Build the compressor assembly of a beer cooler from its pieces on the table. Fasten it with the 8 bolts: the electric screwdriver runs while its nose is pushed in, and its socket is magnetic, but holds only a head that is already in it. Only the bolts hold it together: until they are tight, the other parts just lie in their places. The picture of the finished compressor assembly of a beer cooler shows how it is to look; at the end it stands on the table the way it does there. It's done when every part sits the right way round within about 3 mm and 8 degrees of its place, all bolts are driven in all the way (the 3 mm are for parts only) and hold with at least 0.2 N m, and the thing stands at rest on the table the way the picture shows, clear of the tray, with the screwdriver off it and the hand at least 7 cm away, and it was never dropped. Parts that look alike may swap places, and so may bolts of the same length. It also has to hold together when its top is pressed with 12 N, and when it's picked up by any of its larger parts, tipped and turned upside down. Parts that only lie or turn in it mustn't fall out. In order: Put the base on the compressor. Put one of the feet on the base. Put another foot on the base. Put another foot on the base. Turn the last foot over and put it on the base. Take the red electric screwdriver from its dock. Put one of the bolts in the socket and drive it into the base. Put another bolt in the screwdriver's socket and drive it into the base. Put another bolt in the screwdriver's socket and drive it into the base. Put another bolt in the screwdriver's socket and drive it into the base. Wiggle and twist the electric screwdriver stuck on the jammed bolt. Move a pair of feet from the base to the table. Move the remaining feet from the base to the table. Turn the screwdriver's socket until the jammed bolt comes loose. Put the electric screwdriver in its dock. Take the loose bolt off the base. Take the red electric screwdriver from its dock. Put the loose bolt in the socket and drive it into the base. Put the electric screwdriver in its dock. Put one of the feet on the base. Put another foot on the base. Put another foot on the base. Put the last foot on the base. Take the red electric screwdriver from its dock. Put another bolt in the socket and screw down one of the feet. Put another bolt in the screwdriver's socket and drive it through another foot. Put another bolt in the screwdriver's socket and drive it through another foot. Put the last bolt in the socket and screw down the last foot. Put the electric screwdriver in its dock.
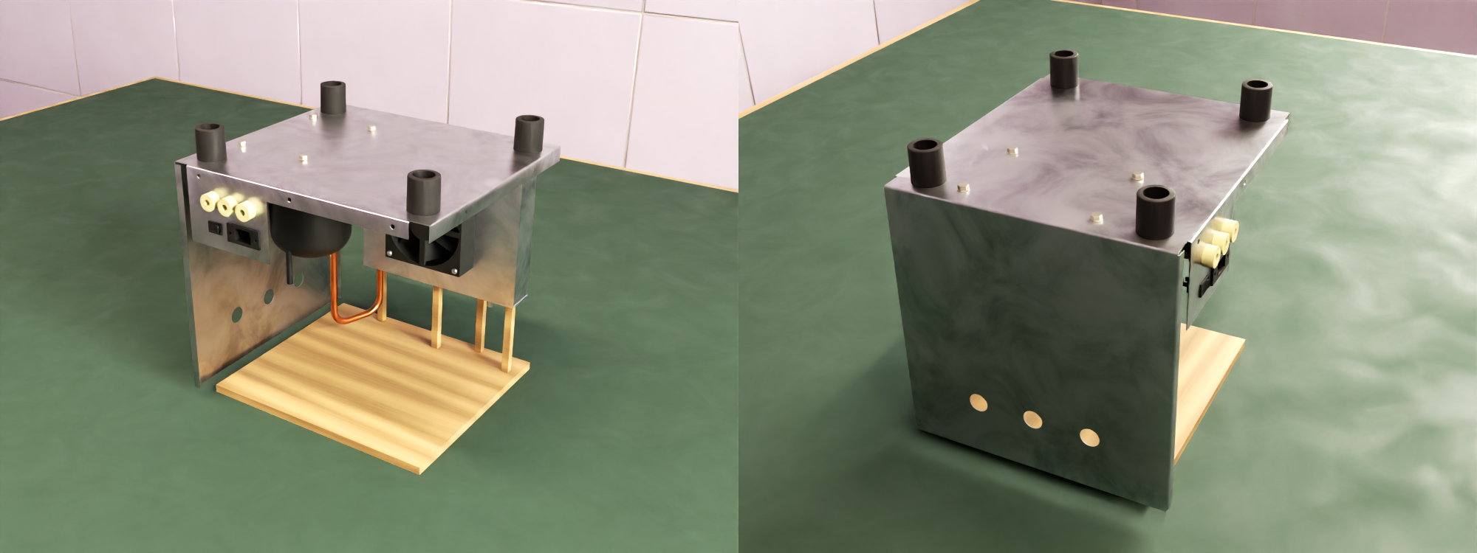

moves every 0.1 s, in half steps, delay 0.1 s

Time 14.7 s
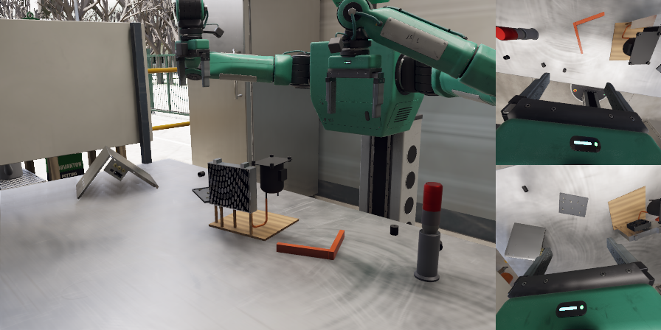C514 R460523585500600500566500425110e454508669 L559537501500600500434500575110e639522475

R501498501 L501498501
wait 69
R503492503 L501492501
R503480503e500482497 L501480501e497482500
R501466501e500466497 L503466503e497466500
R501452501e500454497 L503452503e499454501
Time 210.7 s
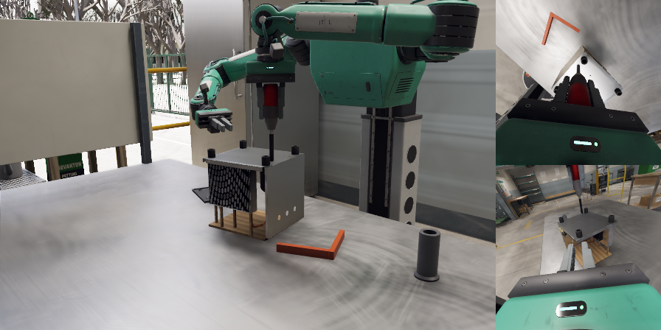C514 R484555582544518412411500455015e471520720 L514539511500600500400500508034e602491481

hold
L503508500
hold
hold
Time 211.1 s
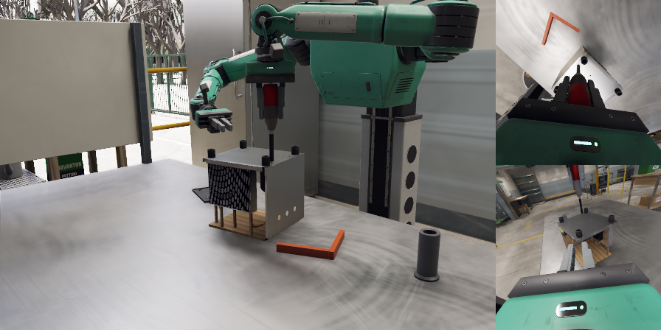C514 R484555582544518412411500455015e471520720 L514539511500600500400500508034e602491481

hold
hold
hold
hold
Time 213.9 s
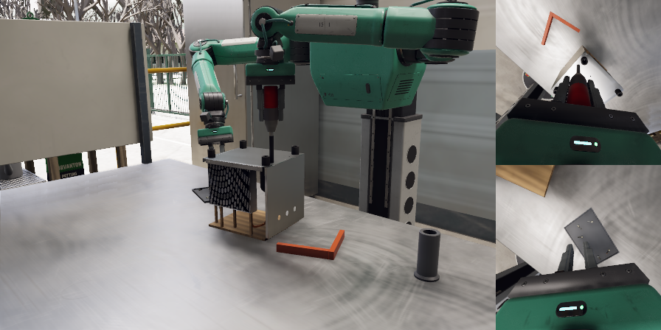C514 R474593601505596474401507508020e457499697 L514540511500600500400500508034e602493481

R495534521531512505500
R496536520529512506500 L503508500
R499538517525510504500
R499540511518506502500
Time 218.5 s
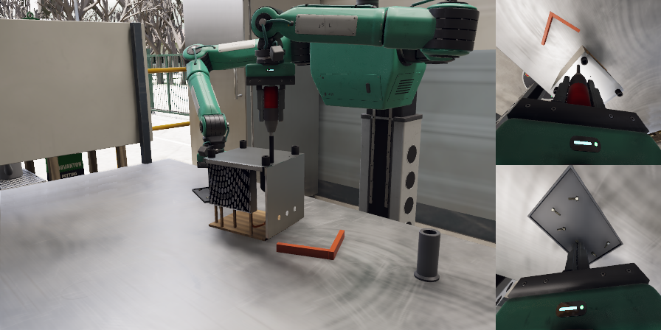C514 R472611606500600500401500514001e454505682 L514540511500600500400500508034e602493481

hold
R503496500 L503506500
R501492501 L503504500
R501484501 L503500500
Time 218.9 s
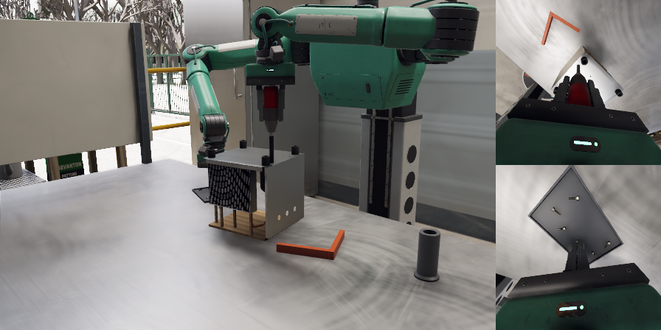C514 R472611606500600500401500514001e454505682 L514540511500600500400500508034e602493481

R503478500 L503496500
R503474497499500501500 L504490502
R503472495496500501500 L504486502
R506472492490496498500 L504474502
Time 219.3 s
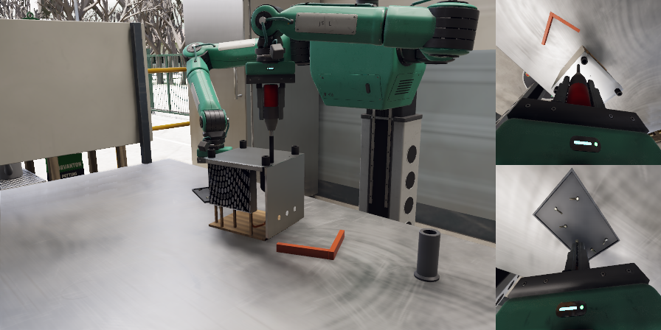C514 R472606606500600499401500514001e455503684 L514539511500600500400500508034e602492481

R508472488485494498500 L504462502
R511470482476492497500 L501460504
R513466475469490495500 L498464507
R513464472468488494500e509494540 L496470514
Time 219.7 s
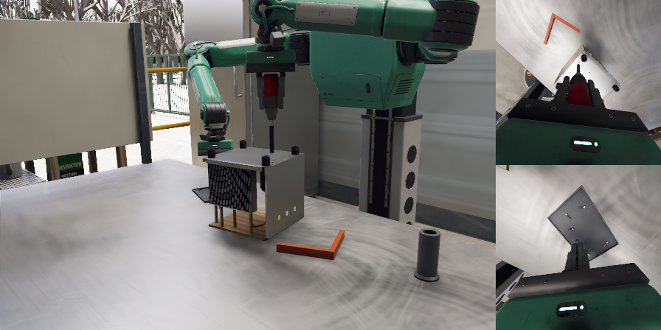C514 R474600602503598482400504507001e456502692 L513532511500600500400500508034e601489482

R513462472465488494500 L495474521
R514458474465488494500 L493478528
R517458474465486494500 L488484538
R516456473463486495500 L482488549
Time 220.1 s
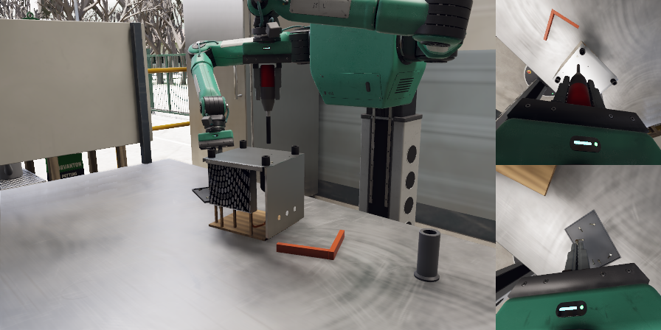C514 R477591596510590458401509496001e459501701 L511527517500600500400500508034e597486484

R516456473463488495500 L478492560
R514456474465488494500 L476492567
R516456473465486494500 L475490568
R516456475465486494500 L476490567e452488530
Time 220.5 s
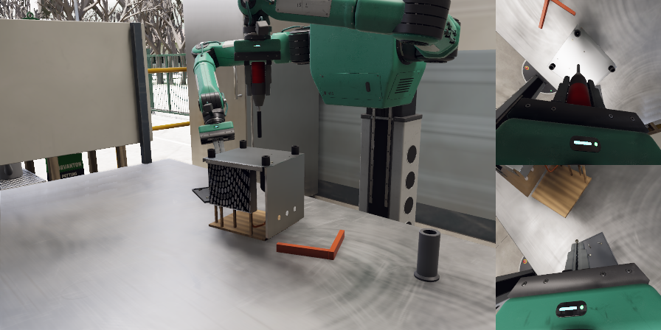C514 R479582590519576438402511483001e461501708 L505526531500600499400500508034e587485489

R516452475464488492500 L476490567
R518450476462488494500 L475488568
R518452476463486495500 L472486568
R518454478463486495500 L474488567
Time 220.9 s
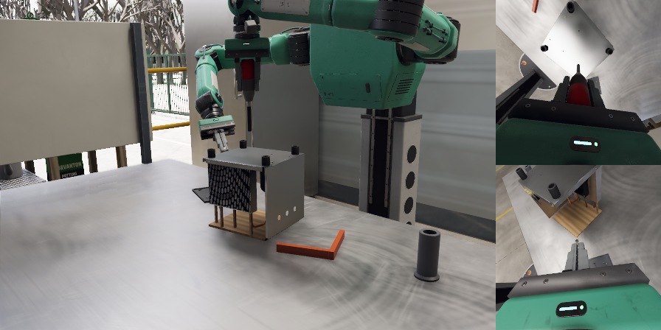C514 R482571584530553421405509470001e464506713 L498524548500600500400500508034e577483496

R520454477463488495500 L475488568
R520454477465488494500 L478486568
R520452477465486494500 L476488570e455486546
R515458481469488495500 L478490565
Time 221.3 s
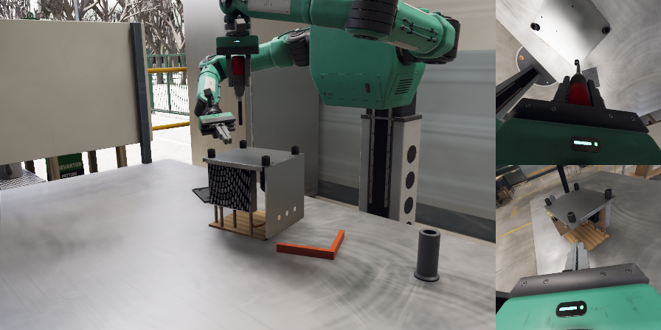C514 R485563580539533414408504461001e468518716 L493522561500600500400500508034e566481505

R512466484473492497500 L480492561
R511474488480494496500 L483494553
R509482492487496498500 L485496543
R506488495494498500500 L491496532
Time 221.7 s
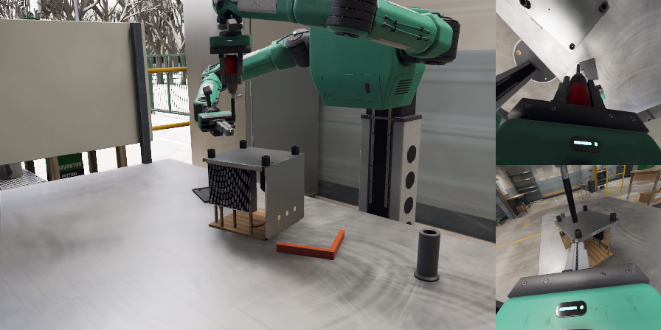C514 R487557577543519412410500456001e470525716 L488522572500600500400500508034e559480513

R504494499 L494496524
L499498514
L501500507
hold
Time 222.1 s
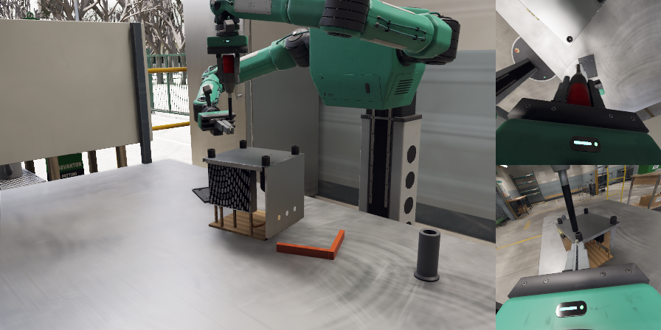C514 R487557577544518412410500456001e470525716 L487522576500600500400500508034e557480516

L501498501
hold
hold
hold
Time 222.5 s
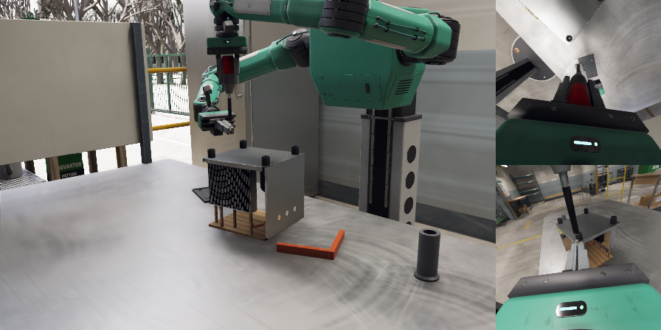C514 R487557577544519412410500456001e470525716 L487522576500600500400500508034e557480516

hold
L504496499
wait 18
L504498502
L504506504
L504514507
L504514504
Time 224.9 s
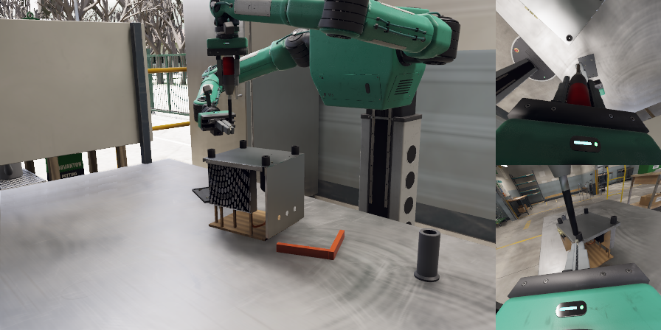C514 R487557577544519412410500456001e470525716 L487524577500600500400500508034e557481516

L503510500500502500500
L503506497500516500500
L503502497500530500500
L506500497500536500500
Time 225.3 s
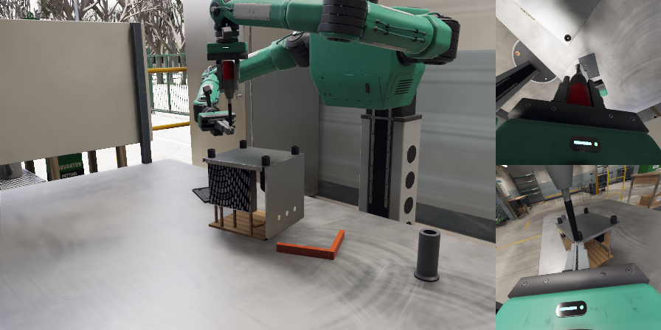C514 R487557577544519412410500456001e469525716 L487526577500600500403500523034e557483516

L507500499500538500500e501500499
L507500502500538500500
L507498505500538500500
R503494500497500500500 L504500504500538500500
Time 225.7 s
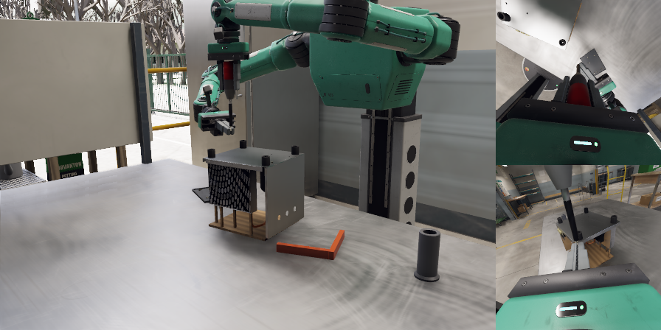C514 R487557577544519412410500456001e469525716 L487526577500600500411500546034e557483516

L500500503500538500500
L497502500500540500500
L499502496500538500500
L503500495500538500500
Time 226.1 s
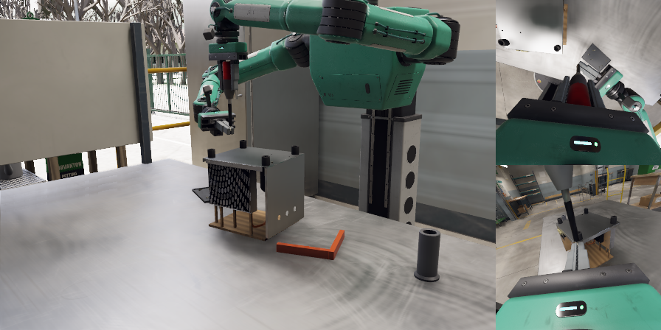C514 R487557577543518412410500456001e470525716 L487526577500600500429500570034e556484516

L506498495500538500500
L507500496499538501500e501500499
Re496494496 L507500499499538501500
L504498502497538500500
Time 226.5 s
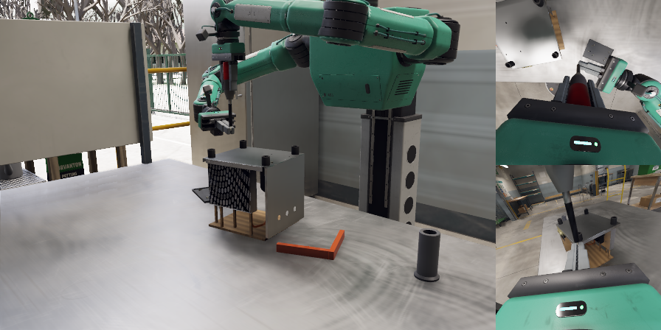C514 R487557577544518412410500456002e469525715 L487527577500600501452499587034e557484515

L501498501497538500500
L503498500499538499500
L504496499500538500500
L504498499500538500500
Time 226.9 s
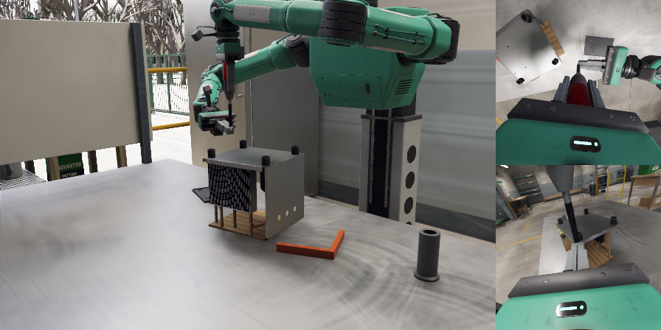C514 R487557577544518412410500456001e469524715 L487526577500600500479500598034e556485516

R503498500 L504498499500538500500
L503498500499538499500
L503496500499538499500
L504496499500538500500e499496501
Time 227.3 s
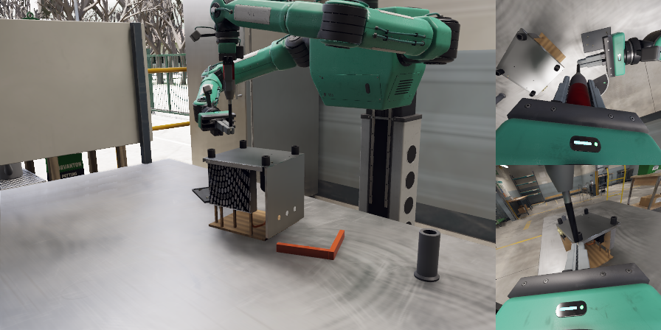C514 R487557577544518412410500456001e469524716 L487527577500600500507500600034e556486516

L504498499500534500500
L504498499499516501500
L504498502497494500500
L503498500500476500500
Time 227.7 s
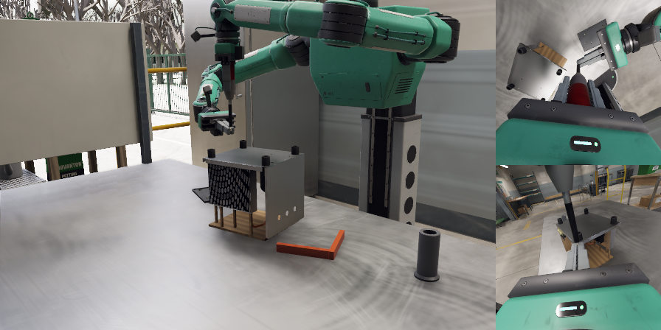C514 R487557577544518412410500456001e469524715 L487527577500600500519500598034e556485516

L503498500500468500500
L504496499500478500500
L504494499
L503494500
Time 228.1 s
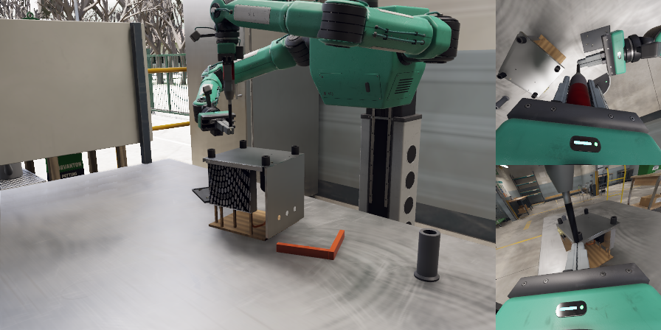C514 R487557577544518412410500456001e469524715 L487527577500600500504500600034e556485516

L503494500
hold
hold
hold
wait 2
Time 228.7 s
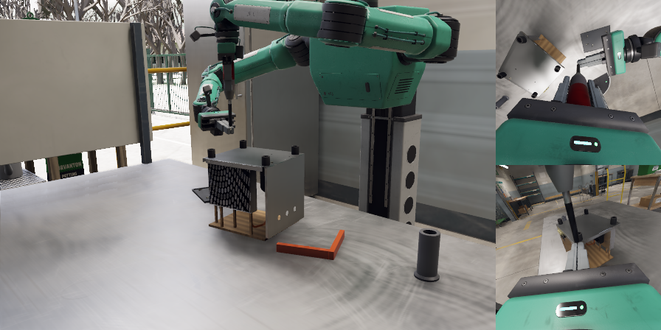C514 R487557577544518412410500456001e469524715 L487526577500600500504500600034e556485516

hold
hold
hold
hold
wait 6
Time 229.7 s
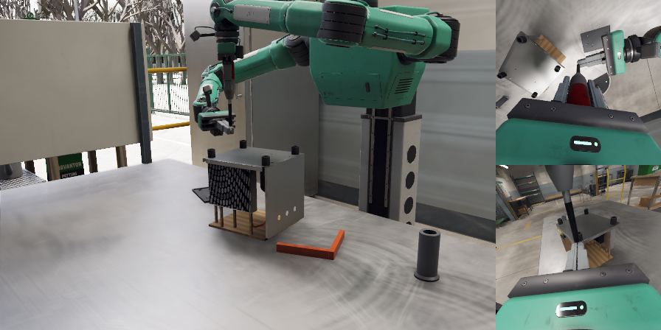C514 R487557577544518412410500456001e469524715 L487526577500600500504500600034e556485516

hold
hold
hold
L506498500
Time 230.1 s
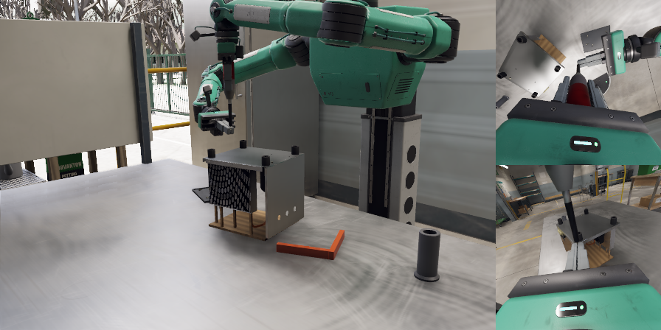C514 R487557577544518412410500456001e469524715 L487526577500600500504500600034e556485516

L506500500
hold
R503498500501500501514 L503500500
hold
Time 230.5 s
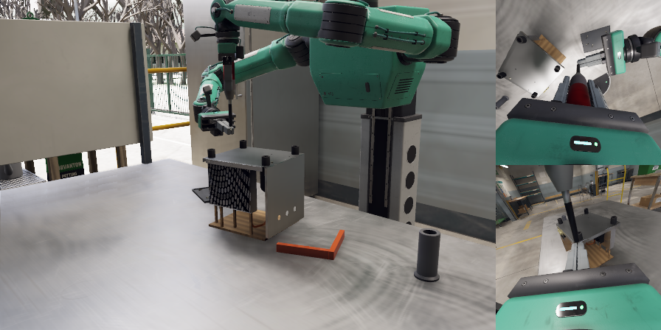C514 R487557577544518412410500456001e469523715 L487527577500600500504500600034e556485516

hold
hold
hold
hold
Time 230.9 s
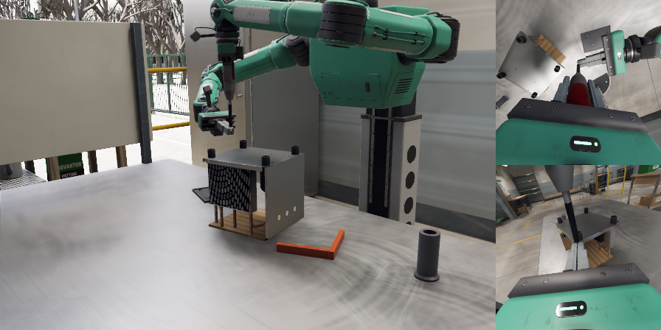C514 R487557577544519412410500456007e469523715 L487527577500600500504500600034e556486516

hold
hold
R503498500
R501498504 L504492499
R498496510 L506488495
